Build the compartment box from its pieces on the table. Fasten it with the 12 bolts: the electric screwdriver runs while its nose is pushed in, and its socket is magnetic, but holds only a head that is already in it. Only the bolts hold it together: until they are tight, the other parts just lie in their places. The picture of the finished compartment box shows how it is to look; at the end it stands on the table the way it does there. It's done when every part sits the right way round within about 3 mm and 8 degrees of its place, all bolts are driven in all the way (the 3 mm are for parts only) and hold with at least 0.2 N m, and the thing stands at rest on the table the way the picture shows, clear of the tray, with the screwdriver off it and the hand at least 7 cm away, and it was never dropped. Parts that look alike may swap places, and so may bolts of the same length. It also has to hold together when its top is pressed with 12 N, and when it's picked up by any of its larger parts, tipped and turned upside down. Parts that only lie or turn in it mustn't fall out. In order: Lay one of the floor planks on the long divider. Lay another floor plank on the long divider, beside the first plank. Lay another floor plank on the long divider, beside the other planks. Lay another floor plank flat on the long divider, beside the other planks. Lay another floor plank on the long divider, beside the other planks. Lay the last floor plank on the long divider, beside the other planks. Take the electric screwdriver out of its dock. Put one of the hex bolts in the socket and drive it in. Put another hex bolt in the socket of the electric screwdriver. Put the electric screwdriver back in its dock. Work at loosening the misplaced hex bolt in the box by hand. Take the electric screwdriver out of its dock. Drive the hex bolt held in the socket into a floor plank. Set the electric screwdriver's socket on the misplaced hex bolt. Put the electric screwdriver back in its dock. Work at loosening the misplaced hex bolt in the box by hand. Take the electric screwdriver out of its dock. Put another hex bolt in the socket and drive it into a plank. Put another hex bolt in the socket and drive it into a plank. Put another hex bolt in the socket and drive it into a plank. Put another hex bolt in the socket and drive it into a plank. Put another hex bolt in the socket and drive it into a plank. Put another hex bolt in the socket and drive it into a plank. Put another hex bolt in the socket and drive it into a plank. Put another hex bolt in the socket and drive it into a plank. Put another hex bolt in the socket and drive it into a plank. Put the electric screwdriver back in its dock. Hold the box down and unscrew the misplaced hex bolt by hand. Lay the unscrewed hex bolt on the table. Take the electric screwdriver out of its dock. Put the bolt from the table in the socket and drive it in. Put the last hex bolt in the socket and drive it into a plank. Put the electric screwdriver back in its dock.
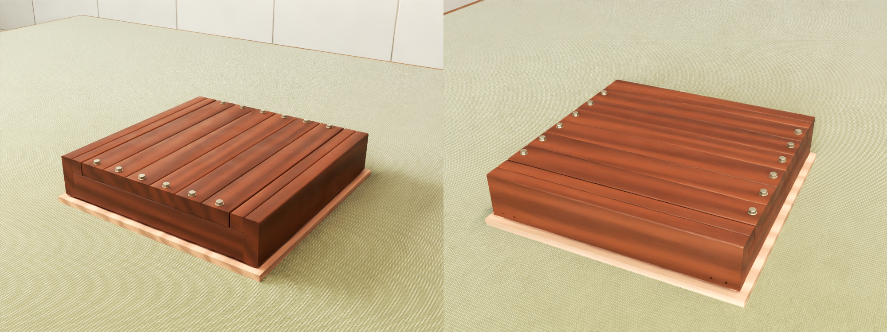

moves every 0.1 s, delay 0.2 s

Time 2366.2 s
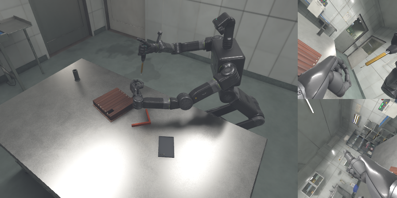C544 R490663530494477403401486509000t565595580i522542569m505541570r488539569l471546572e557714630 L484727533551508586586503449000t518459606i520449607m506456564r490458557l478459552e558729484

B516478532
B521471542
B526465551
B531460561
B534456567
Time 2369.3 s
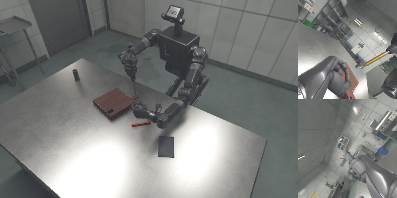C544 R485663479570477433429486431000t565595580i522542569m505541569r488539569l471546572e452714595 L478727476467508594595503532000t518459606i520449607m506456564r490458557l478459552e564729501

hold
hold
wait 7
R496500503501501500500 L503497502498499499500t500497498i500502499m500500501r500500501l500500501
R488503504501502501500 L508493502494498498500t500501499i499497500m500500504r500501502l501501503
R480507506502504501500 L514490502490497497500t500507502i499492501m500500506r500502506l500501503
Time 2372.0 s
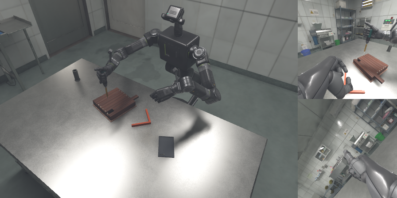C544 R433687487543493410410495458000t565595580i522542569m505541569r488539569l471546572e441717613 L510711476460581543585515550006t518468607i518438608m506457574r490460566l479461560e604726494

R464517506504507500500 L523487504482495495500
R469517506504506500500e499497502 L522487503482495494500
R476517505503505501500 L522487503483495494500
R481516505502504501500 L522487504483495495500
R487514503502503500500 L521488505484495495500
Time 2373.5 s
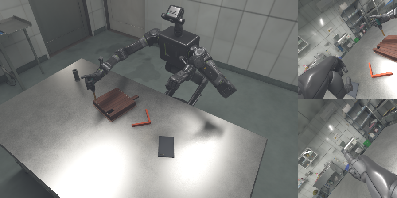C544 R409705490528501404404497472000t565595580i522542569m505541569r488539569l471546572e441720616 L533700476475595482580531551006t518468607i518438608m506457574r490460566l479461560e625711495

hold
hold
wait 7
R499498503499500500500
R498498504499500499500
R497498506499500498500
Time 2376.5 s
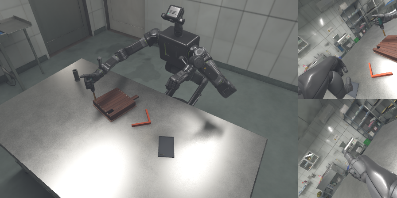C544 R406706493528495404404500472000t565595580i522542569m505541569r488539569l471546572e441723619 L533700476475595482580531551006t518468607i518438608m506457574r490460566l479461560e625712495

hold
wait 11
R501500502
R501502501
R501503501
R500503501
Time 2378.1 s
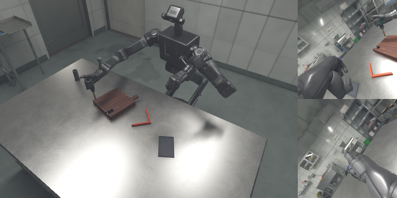C544 R407707493528495404404500472000t565595580i522542569m505541569r488539569l471546572e442724619 L533700476475595482580531551006t518468607i518438608m506457574r490460566l479461560e625712495

R501502502
R501501502
R501501501
hold
R501501501
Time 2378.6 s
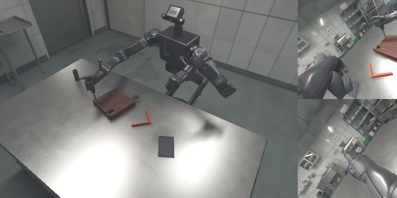C544 R407709493528495404404500472000t565595580i522542569m505541569r488539569l471546572e442725619 L533700476475595482580531551006t518468607i518438608m506457574r490460566l479461560e625712495

hold
hold
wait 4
R500501501
R500503501
R500504501
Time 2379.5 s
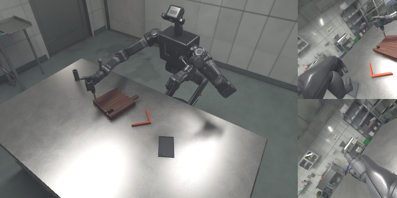C544 R407710493528495404404500472000t565595580i522542569m505541569r488539569l471546572e442725618 L533700476475595482580531551006t518468607i518438608m506457574r490460566l479461560e625712495

R500505501
hold
hold
hold
hold
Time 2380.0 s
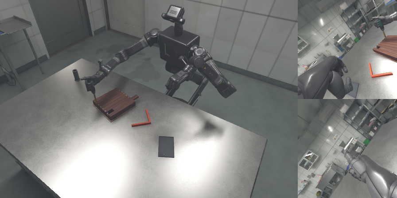C544 R407710493528496404404499472000t565595580i522542569m505541569r488539569l471546572e442725618 L533700476475595482580531551006t518468607i518438608m506457574r490460566l479461560e625712495

R499503501
Rm500501496
R499504501
hold
R500505502
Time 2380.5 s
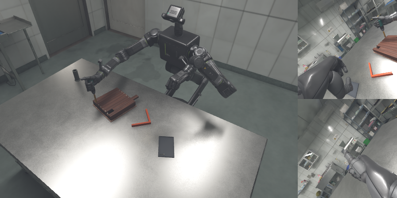C544 R407711493528496404404500472000t565595580i522542569m505541569r488539569l471546572e442725618 L533700476475595482580531551006t518468607i518438608m506457574r490460566l479461560e625712495

R500506502
hold
R499506501
hold
R499506501
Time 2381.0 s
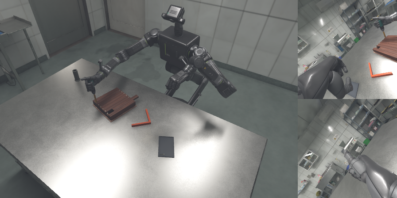C544 R407711493528496404404500472000t565595580i522542569m505541569r488539569l471546572e443726618 L533700476475595482580531551006t518468607i518438608m506457574r490460566l479461560e625712495

R499506502
hold
R499507502
hold
hold
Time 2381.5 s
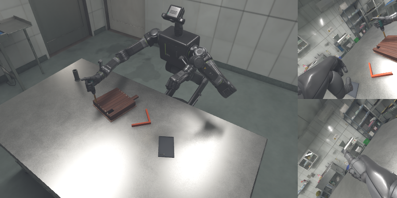C544 R407711493528496404404499472000t565595580i522542569m505541569r488539569l471546572e443726618 L533700476475595482580531551006t518468607i518438608m506457574r490460566l479461560e625712495

hold
R499507501
hold
hold
hold
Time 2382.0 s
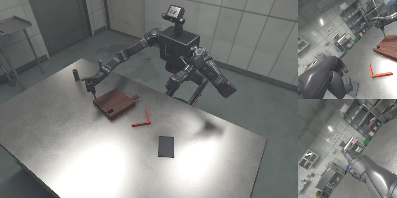C544 R407712493528496404404499472000t565595580i522542569m505541569r488539569l471546572e443726618 L533700476475595482580531551006t518468607i518438608m506457574r490460566l479461560e625712495

R498507502
hold
R499507502
hold
hold
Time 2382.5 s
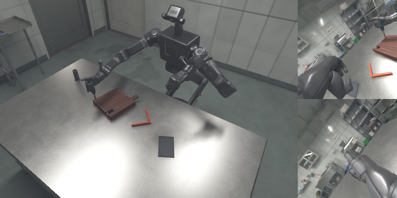C544 R407712493528496404404499472000t565595580i522542569m505541569r488539569l471546572e443726618 L533700476475595482580531551006t518468607i518438608m506457574r490460566l479461560e625712495

hold
R499507502
hold
hold
R498507501
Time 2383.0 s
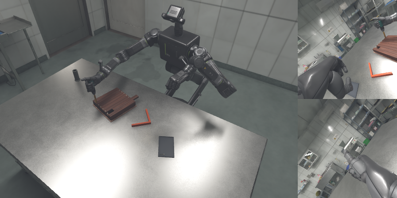C544 R407712493528496404404499472000t565595580i522542569m505541569r488539569l471546572e443726618 L533700476475595482580531551006t518468607i518438608m506457574r490460566l479461560e625712495

hold
R499507502
R499507502
hold
hold
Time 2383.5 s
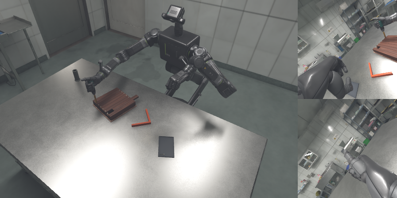C544 R407712493528496404404499472000t565595580i522542569m505541569r488539569l471546572e443726618 L533700476475595482580531551006t518468607i518438608m506457574r490460566l479461560e625712495

R499508502
hold
hold
hold
hold
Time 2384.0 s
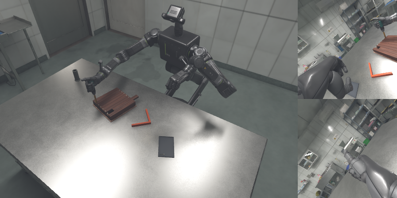C544 R407712493528496404404499472000t565595580i522542569m505541569r488539569l471546572e443726618 L533700476475595482580531551006t518468607i518438608m506457574r490460566l479461560e625712495

hold
hold
R499508501
hold
hold
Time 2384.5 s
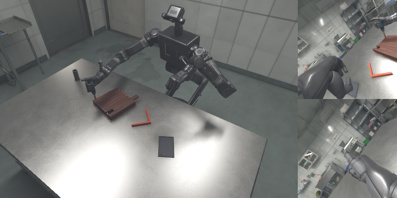C544 R407713493528496404404499472000t565595580i522542569m505541569r488539569l471546572e443726618 L533700476475595482580531551006t518468607i518438608m506457574r490460566l479461560e625712495

Rm500502496l500500498
R498508502
hold
hold
hold
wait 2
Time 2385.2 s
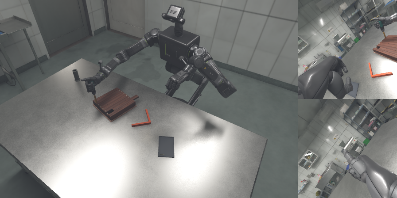C544 R407713493528496404404499472000t565595580i522542569m505541569r488539569l471546572e443726618 L533700476475595482580531551006t518468607i518438608m506457574r490460566l479461560e625712495

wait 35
R500507501499497499500
R502507501499492499500
R503507502499488499500
R503507504499486499500
R501507504499488498500
R499507503499493498500
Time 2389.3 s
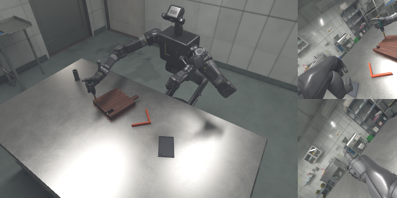C544 R409713493540497408408499460000t566595580i522542569m505541569r488539569l471546572e439717619 L533700476475595482580531551006t518468607i518438608m506457574r490460566l479461560e625712495

hold
hold
hold
hold
R500507502499498499500
R501507503499493499500
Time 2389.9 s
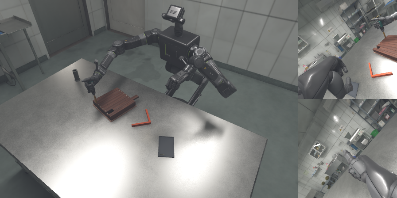C544 R410713493548496412412500452000t566595580i522542569m505541569r488539569l471546572e436706619 L533700476475595482580531551006t518468607i518438608m506457574r490460566l479461560e625712495

R503507504499488499500
R503507504499486499500
R503507504499487499500
R502507503499492499500
hold
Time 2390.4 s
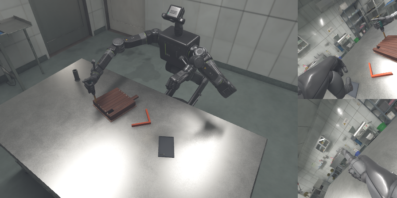C544 R412713494561496421421500439000t566595580i522542569m505541569r488539569l471546572e437700615 L533700476475595482580531551006t518468607i518438608m506457574r490460566l479461560e625712495

hold
hold
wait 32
R499502502
R500493502
R500482502
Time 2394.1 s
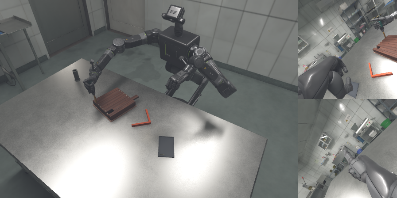C544 R412713495564496424424500435000t566595580i522542569m505541569r488539569l471546572e438699613 L533700476475595482580531551006t518468607i518438608m506457574r490460566l479461560e625712495

R500472502
R498465506499502500500
R497473511501507502500
R492484515501512501500
R488484517501515501500
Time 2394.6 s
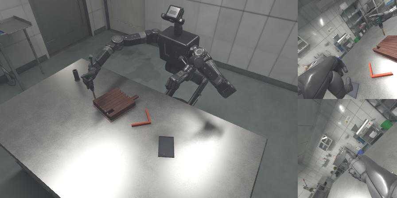C544 R411702496563495422422501437000t565595580i522542569m505541569r488539569l471546572e436694616 L533699476475595482580531551006t518468607i518438608m506457574r490460566l479461560e625711495

R485485521501516501500
R483486525501516501500
R479488530501516501500
R476491532501515501500
R471495535501513501500
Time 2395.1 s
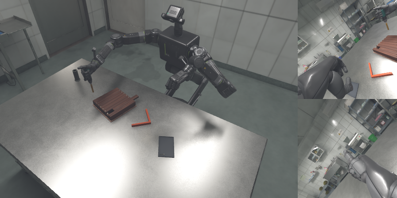C544 R403695505539497408408500461000t565595580i522542569m505541569r488539569l471546572e432697631 L533700476475595482580531551006t518468607i518438608m506457574r490460566l479461560e625712495

R468497537501512501500
R466498539501512500500
R467499539500512500500e501507522
R467498539500512501500
R468498538501512501500
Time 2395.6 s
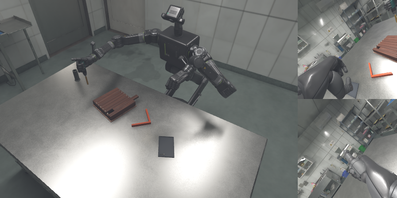C544 R385694524517499401401500483000t565595580i522542569m505541569r488539569l471546572e432706644 L533700476475595482580531551006t518468607i518438608m506457574r490460566l479461560e625712495

R469498538501512500500
R469499538501512500500
R469500537501512501500e502502515
R468501537501512501500
R469501537501512500500
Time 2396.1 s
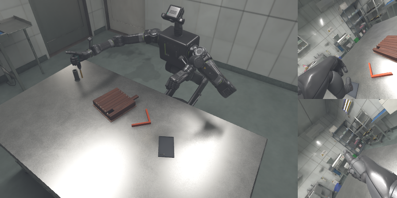C544 R367694543495500400400499505000t565595580i522542569m505541569r488539569l471546572e433709655 L532700477475595482580531551006t518468607i518438608m506457574r490460566l479461560e625712495

R469500538501512500500
R469500537501512501500
R469500536501512501500e501500506
R472500533501511500500
R476498530501510500500
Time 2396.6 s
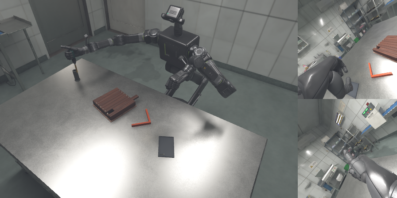C544 R349695562474501403403497526000t565595580i522542569m505541569r488539569l471546572e434710661 L532699477475595482580531551006t518468607i518438608m506457574r490460566l479461560e625712495

R482499523501508500500
R488499516500506500500
R494498509
R498498504
R501499501501501500500
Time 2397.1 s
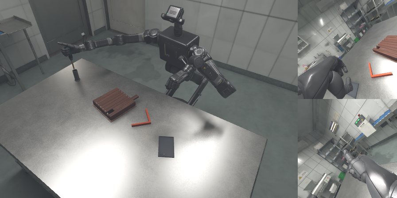C544 R338695574461501408408497539000t565595580i522542569m505541569r488539569l471546572e434711662 L532699477475595482580531551006t518468607i518438608m506457574r490460566l479461560e625712495

hold
hold
hold
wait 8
R502502501
R502507501501500499500
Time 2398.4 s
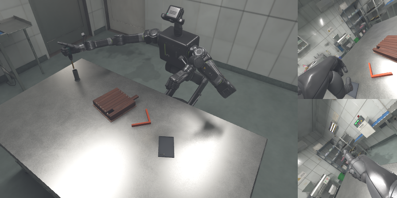C544 R338695575460501408409497540000t565595580i522542569m505541569r488539569l471546572e434711662 L532700477475595482580531551006t518468607i518438608m506457574r490460566l479461560e625712495

R502513501
R501517501
R502523500
R502525500e506521494
R502526499
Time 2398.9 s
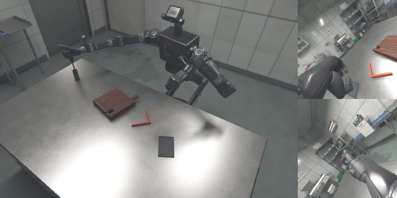C544 R338702575460502409408498540000t565595580i522542569m505541569r488539569l471546572e435714662 L532700477475595482580531551006t518468607i518438608m506457574r490460566l479461560e625712495

R501527500
R501527500r500500496e507523492
R501525500
R501519501
R502512502500500500500
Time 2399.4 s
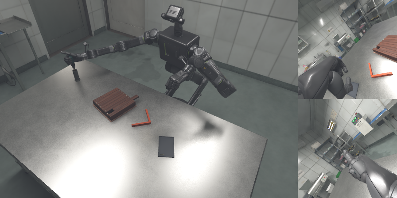C544 R338715575460502408408497540000t565595580i522542569m505541569r488539569l471546572e438725659 L532700477475595482580531551006t518468607i518438608m506457574r490460566l479461560e625712495

R502509501
R501507500
R501505500
R501503501
R501502501
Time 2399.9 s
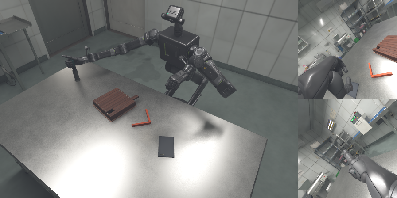C544 R338723575460502408408498540000t565595580i522542569m505541569r488539568l471546572e440731657 L532699477475595482580531551006t518468607i518438608m506457574r490460566l479461560e625712495

hold
hold
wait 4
Ri500501498m500501498r500501499l500501500
Ri500506512m500506516r500506513l500505507
Ri500524530m500525535r499525532l499512514
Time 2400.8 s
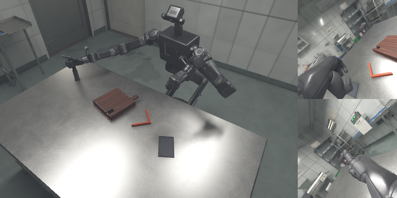C544 R338723575460502408408497540000t565595580i522542569m505541569r488539568l471546572e440731657 L533700476475595482580531551006t518468607i518438608m506457574r490460566l479461560e625712495

R500502501499500500500i501535533m500540537r499536533l497521517
Rm500535523r499527519
Ri501515506r499513506l498510504
Rt499501500i501507501m500507502r499507502
Rl500501500
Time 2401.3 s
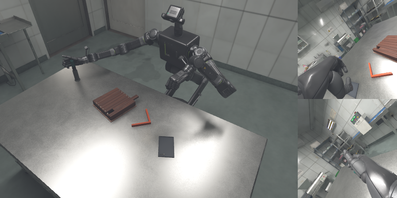C544 R338724575460503408408497540000t565595580i523576604m505580610r487572604l468567591e440731657 L533700477475595482580531551006t518468607i518438608m506457574r490460566l479461560e625712495

Rt498501499
Rt497502499
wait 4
R502501500
R504500502t499501500
R506497504
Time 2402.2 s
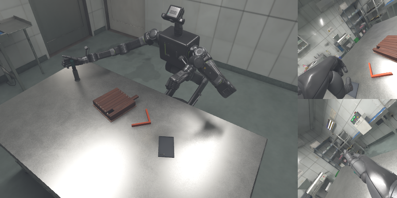C544 R338724575460503408408497540000t564596579i523581605m505584611r487578606l468568591e440731657 L533700477475595482580531551006t518468607i518438608m506457574r490460566l479461560e625712495

R507493505t499500501
R506486504
R505478503t500499500
R503470501
R502466501t501500500
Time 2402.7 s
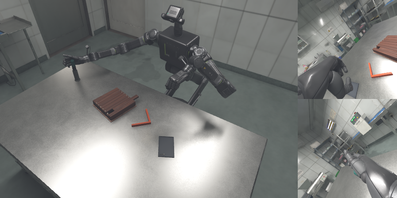C544 R340722577460502408408498540000t563596580i523581605m505584611r487578606l468568591e441730660 L532700476475595482580531551006t518468607i518438608m506457574r490460566l479461560e625712495

R502465501t501500500
R502464501
R501465501
R501466500
R501471500e495481502
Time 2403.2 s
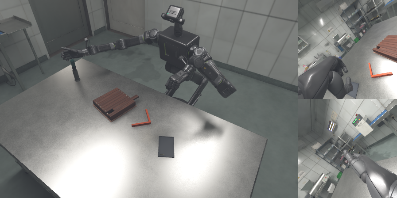C544 R341705577460502408408498540000t564596580i524581605m505584611r487578606l468568591e438722664 L532700477475595482580531551006t518468607i518438608m506457574r490460566l479461560e625712495

R501478501
R501486501
R501494501
hold
hold
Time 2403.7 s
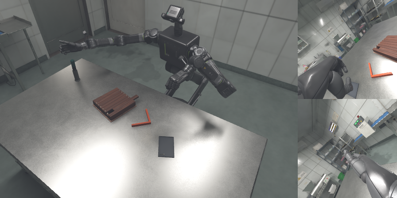C544 R341693577460502408408498540000t564596580i524581605m505584611r487578606l468568591e435714664 L532700477475595482580531551006t518468607i518438608m506457574r490460566l479461560e625712495

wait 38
R501498500
R502491500
R503481499501499501500
R508476496502497502500
R515478492504495504500
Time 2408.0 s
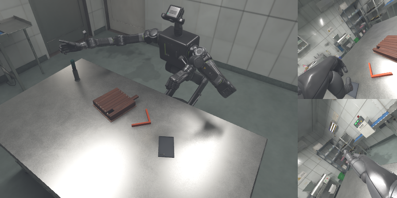C544 R341692577460502408408498540000t564596580i524581605m505584611r487578606l468568591e435713664 L532700477475595482580531551006t518468607i518438608m506457574r490460566l479461560e625712495

R526486487506493507500
R534493484508491509500
R539500480510489510500
R541504477511488510500
R542506477510488511500e502495510
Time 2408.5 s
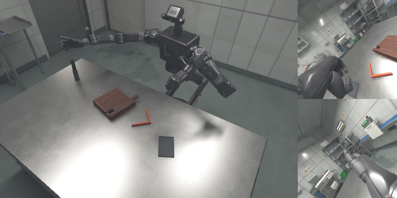C544 R351684572469506405406486530000t564596580i524581605m505584611r487578606l468568591e435710667 L532700477475595482580531551006t518468607i518438608m506457574r490460566l479461560e625712495

R542507477510488511500
R541506478511487511500
R541506479511487511500
R542506479511487511500
R542506477511488511500
